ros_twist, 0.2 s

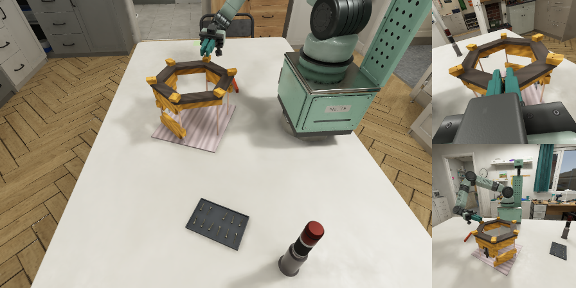R 382 -190 223, 34 93 -15, 94 -34 3, 10. Camera 395 648 584, -4 -70 -72, -100 7 -1

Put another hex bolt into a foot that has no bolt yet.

twist: {linear: {x: -0.006, y: -0.012, z: 0.012}, angular: {x: 0.00, y: 0.00, z: 0.00}}
gripper: {position: 0.010}
